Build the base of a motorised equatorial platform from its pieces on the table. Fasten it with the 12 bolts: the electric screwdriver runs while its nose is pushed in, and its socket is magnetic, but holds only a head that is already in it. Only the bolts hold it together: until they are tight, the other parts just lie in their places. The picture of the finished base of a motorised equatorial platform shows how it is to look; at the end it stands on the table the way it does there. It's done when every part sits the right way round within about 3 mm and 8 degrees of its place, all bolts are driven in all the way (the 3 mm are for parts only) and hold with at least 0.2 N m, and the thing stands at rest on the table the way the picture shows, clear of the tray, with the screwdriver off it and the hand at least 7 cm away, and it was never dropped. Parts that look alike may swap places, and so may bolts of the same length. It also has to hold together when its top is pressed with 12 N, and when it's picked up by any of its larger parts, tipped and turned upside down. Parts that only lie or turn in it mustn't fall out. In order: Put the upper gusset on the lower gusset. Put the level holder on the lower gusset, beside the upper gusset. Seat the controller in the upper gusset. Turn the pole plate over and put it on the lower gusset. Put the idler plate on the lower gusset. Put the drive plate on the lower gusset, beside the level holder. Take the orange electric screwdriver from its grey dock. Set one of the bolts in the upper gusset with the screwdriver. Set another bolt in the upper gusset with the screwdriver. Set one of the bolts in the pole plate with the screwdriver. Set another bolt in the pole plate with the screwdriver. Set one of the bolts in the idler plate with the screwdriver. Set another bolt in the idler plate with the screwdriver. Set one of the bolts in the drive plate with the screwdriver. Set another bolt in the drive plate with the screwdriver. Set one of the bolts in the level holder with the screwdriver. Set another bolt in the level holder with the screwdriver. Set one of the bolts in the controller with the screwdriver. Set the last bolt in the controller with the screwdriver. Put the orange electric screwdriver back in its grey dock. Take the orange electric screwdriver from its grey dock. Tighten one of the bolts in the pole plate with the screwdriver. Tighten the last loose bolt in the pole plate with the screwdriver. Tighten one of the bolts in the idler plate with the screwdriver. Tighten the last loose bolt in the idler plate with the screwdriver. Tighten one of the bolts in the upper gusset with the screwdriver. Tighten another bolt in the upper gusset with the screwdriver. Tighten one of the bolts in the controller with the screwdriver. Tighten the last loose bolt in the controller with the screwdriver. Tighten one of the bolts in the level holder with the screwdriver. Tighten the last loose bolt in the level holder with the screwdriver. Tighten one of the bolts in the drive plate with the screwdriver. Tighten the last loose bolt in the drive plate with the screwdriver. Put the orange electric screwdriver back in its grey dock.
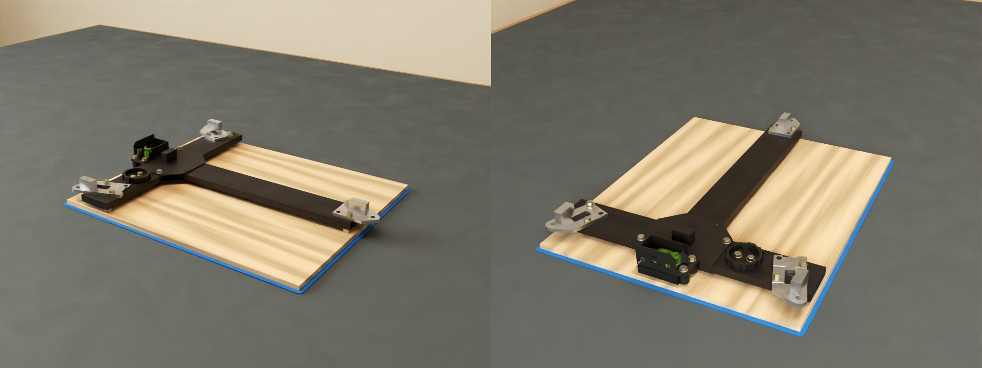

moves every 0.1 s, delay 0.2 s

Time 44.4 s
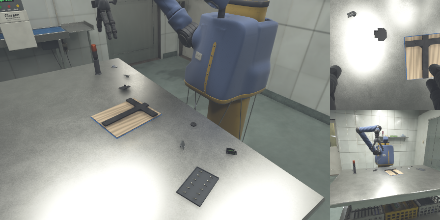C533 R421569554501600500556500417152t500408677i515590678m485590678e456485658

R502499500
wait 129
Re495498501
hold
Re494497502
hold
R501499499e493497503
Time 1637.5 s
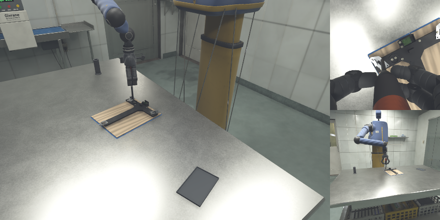C533 R454634529502600492523492403019t500477658i515518660m485520660e401531628

hold
hold
R502502501e499497502
R502498501e495490500
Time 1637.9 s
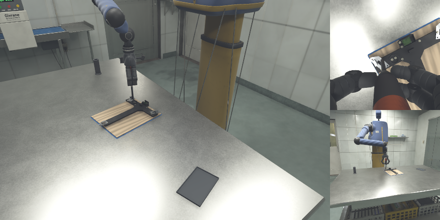C533 R453634529502600493523492403019t500477658i515518660m485520660e403534629

R502494500e493486498
R502490499e493485497
R501489499e493484497
R500487499e492481497
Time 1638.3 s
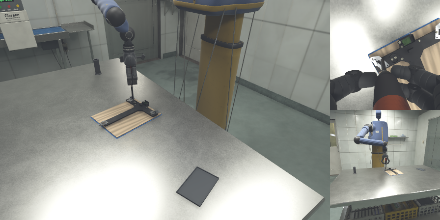C533 R454633529502600492523492403020t500477658i515518660m485521660e400529628

R496489500e490477497
R492490499e489473496
R488495498e490474497
R488500497
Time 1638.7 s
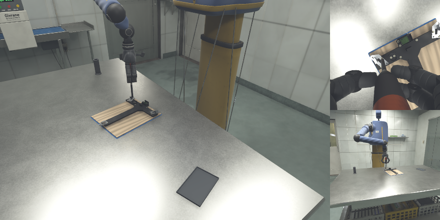C533 R453629529502600492523492403020t500477658i515518660m485521660e398522626

R492503498
R497504500
hold
hold
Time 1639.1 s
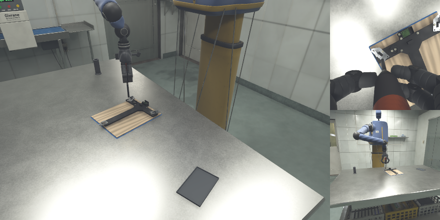C533 R448629528502600492523492403020t500477658i515518660m485521660e395516625

hold
hold
hold
hold
hold
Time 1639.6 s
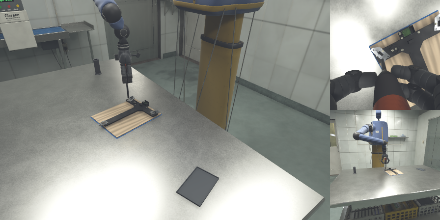C533 R447630528502600492523492403020t500477658i515518660m485521660e395516626

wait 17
R501500499
R501503499
R501504500
R501504500
R501505500
R502505500
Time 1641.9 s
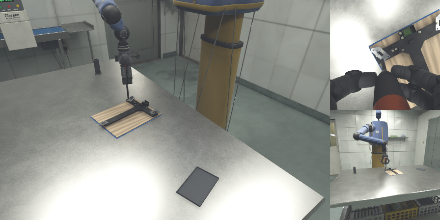C533 R447632528502600492523492403020t500477658i515518660m485521660e396518626

R501502500
R501503500
R501504500
hold
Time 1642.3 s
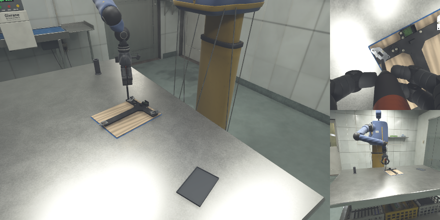C533 R447633528502600492523492403020t500477658i515518660m485521660e396518626

R501503500
R501504500
hold
R501505500
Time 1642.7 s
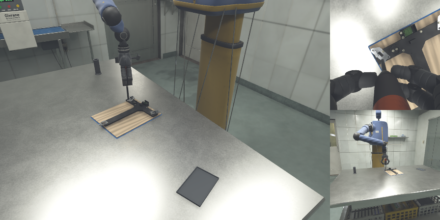C533 R447633528502600492523492403020t500477658i515518660m485521660e396519625

hold
hold
hold
hold
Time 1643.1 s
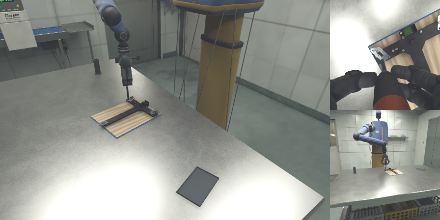C533 R447633528502600492523492403019t500477658i515518660m485520660e396519625

hold
hold
hold
hold
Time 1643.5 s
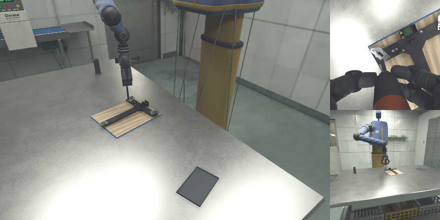C533 R447634528502600492523492403019t500477658i515518660m485520660e396519625

hold
hold
hold
hold
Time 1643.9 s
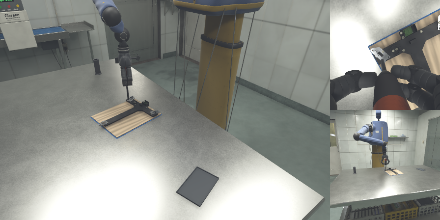C533 R447634528502600492523492403019t500477658i515518660m485520660e396519625

hold
Re522557526
hold
R501505502
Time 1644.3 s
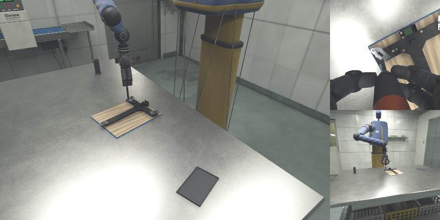C533 R447634528502600492523492403019t500477658i515518660m485520660e396519625

hold
R502505500
hold
R501506500
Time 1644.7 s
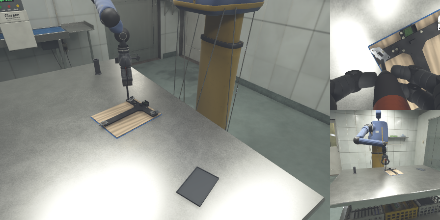C533 R447634528502600492523492403019t500477658i515518660m485520660e402532631

hold
hold
hold
hold
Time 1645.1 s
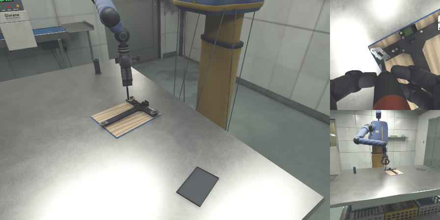C533 R447634528502600492523492403019t500477658i515518660m485520660e402533631

hold
Re506514508
hold
hold
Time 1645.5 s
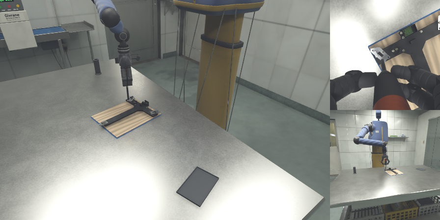C533 R447634528502600492523492403019t500477658i515518660m485520660e402534631

hold
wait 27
R501504501
R501501501e497495502
R501496500e493488500
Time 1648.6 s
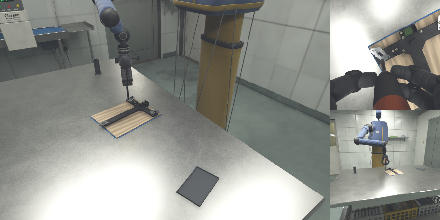C533 R447634528502600492523492403019t500477658i515518660m485520660e403535632

R501491500e492484498
R502490500e492484498
R502488500e492483498
R501487502e491481499
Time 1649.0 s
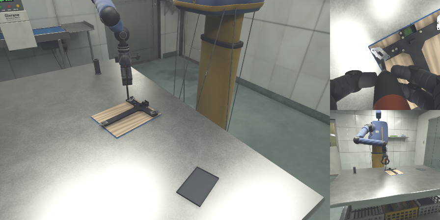C533 R447632528502600492523492403020t500477658i515518660m485521660e400529630

R498485506e488474501
R493484512e485466506
R487482519500500500500e481458513
R482483527e482460524
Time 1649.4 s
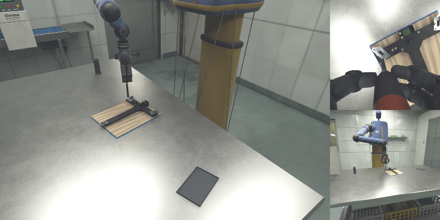C533 R446627530501600492523492403020t500477658i515518660m485521660e395518630

R477484536
R475485541e489482549
R475487543
R474488542
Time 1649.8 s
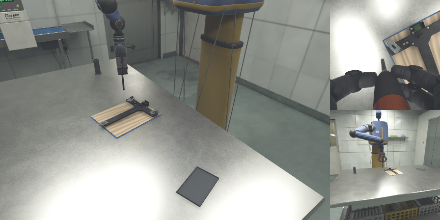C533 R439621541501600491523491403020t500477658i515518660m485521660e390507640

R472488542e497484553
R473488541
R473487540
R473488540e504485550
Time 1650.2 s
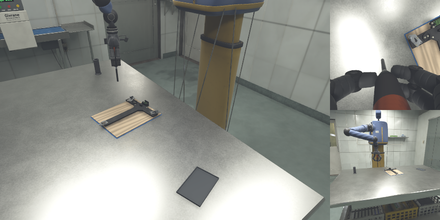C533 R427616560501600491523491403020t500477658i515518660m485521660e387500662

R473488540
R473489540
R472490541e510486548
R471490542
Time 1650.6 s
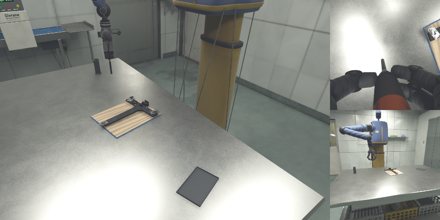C533 R413611580502600491523491403020t500477658i515518660m485521660e390492690

R473489542
R474489543e516486545
R473489542
R472491541
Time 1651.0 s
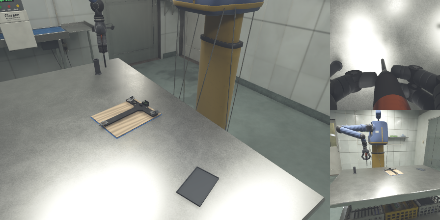C533 R401608596502600491523491403020t500477658i515518660m485521660e394488705

R473494542
R474496541
R475496539
R477496536
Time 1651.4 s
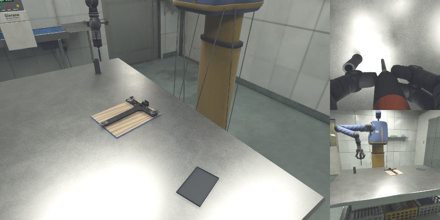C533 R389605615502600491523491403020t500477658i515518660m485521660e402483723

R482497531
R486498523
R491497515
R496497509
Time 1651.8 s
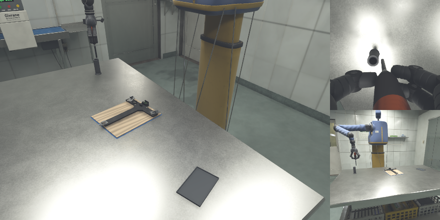C533 R378605631502600491523491403020t500477658i515518660m485521660e409480735

hold
hold
hold
hold
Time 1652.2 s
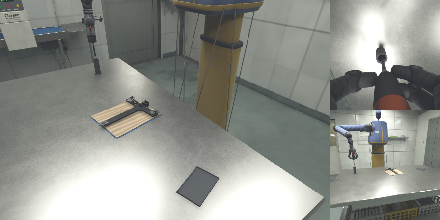C533 R375605636502600491523491403020t500477658i515518660m485521660e411480737

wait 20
R501499500
R501501500
R501503499
R501506498
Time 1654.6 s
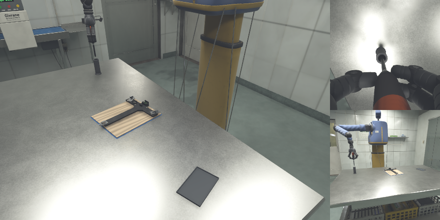C533 R375605636502600492523492403020t500477658i515518660m485521660e410480737

R501509499
R501510499
R501511500
R502514500
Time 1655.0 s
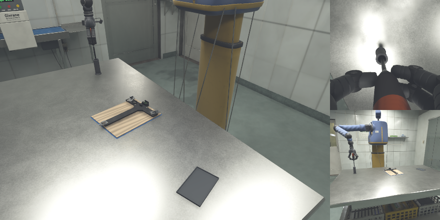C533 R375609636502600492523492403020t500477658i515518660m485521660e410481736

R502517500
R502519500e496506494
R502520499
R502520499
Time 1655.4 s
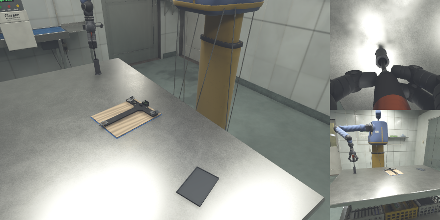C533 R375617636502600492523492403020t500477658i515518660m485521660e408484734

R502520499
R502520500
R501517500
R502512500
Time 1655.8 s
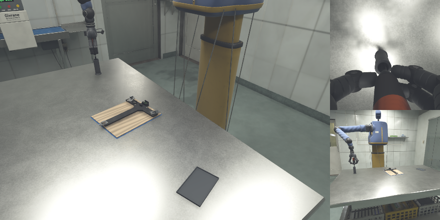C533 R375626635502600492523492403020t500477658i515518660m485521660e407488732

R501506500
hold
hold
hold
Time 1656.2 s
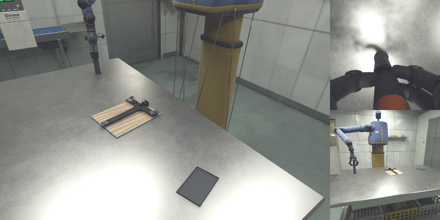C533 R375633635502600492523492403020t500477658i515518660m485521660e407490730

hold
hold
R502500499
R502501499
R501502500
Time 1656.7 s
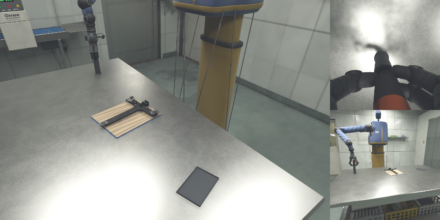C533 R375634635502600492523491403020t500477658i515518660m485521660e407491730

R500502500
R501503500
R502503500
R502502500
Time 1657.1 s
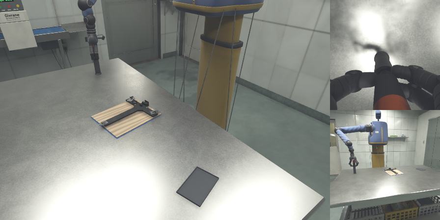C533 R375635636502600492523492403020t500477658i515518660m485521660e407491729

R501497500
Rt500510495
hold
hold
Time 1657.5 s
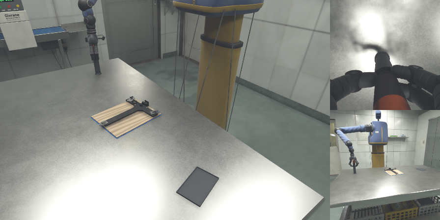C533 R375636636502600492523492403020t500477658i515518660m485521660e407492729

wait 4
R502499499t500507497i500494497m500493497
Rt500502499i500498499m500498499
Rt500499500i500501500m500501500
Rt500498500i500502500m500502500
Rt500496500i500504500m500503500
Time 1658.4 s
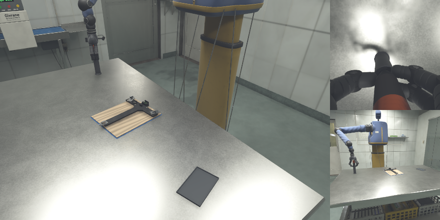C533 R375636636501600492523492403022t500476658i515519661m485522661e407492729

Rt500494500i500507499m500505499
Rt500486503i500514500m500514500
Rt500480510i500517507m500514507
Rt500479513i500512508
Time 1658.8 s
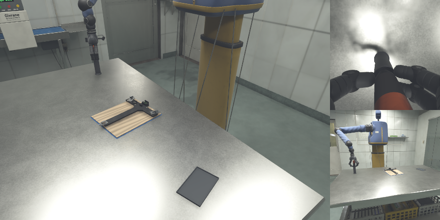C533 R375636635501600492523492403034t500470658i515527660m485528661e407492729

Rt500494507i500507507m500506507
Rt500500503i500504504m500504504
Rt500505500
hold
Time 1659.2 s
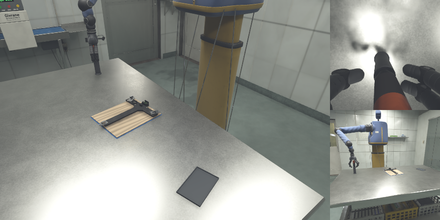C533 R375636636502600492523492403063t500455669i515540669m485540669e407492729

Rt500499501
R501498500t500501499
Rt500500499
Rt500501499
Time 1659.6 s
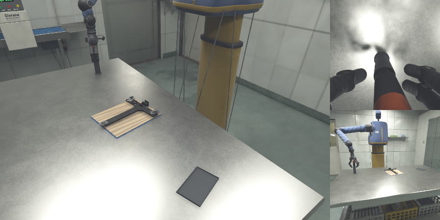C533 R375636636502600492523492403063t500456671i515542670m485542670e407492729

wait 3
R502497500
R502494500
R501490500
R501484499
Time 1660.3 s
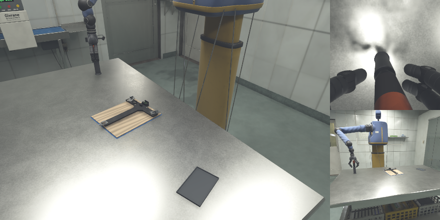C533 R375635636502600492523492403062t500457669i515542670m485542670e407491730

R501477499
R500471500
R501467501
R502466501
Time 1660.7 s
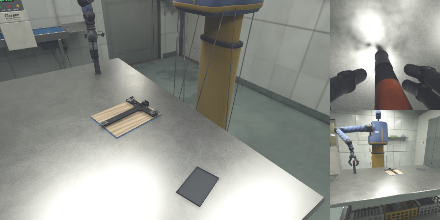C533 R375628636501600491523491403062t500457669i515542670m485542670e408489731

R501465499
R501466499e501487504
R502467499
R501471500
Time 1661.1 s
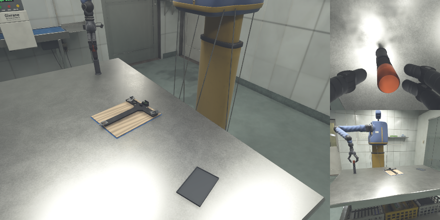C533 R375613636501600491523491403062t500457669i515542670m485542670e410484736

R501477500
R501485500
R501490499
R501494498
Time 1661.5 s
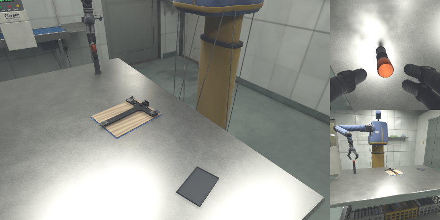C533 R375602636501600491523491403062t500457669i515542670m485542670e411480738

R501497499
hold
hold
hold
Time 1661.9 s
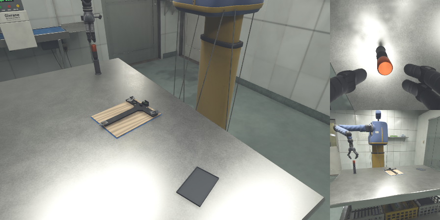C533 R375601636501600492523491403062t500457669i515542670m485542670e411479738

hold
hold
hold
hold
